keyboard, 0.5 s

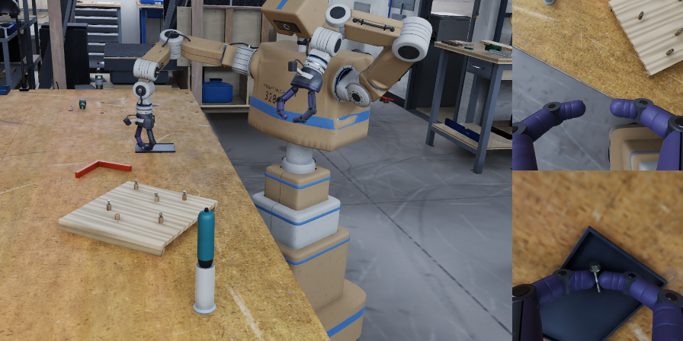R -388 681 1970, 0 100 -1, -69 0 73, 2, tips 0 -10 128, 0 9 129. L 105 383 1396, -39 85 -36, -69 0 73, 23, tips 0 20 130, 0 -19 131. Base. Camera 1440, 2 35 94, 100 -5 0

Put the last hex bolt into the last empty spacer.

R> f2 z3 thumb 0 -3 3 index 0 5 4 L> x1
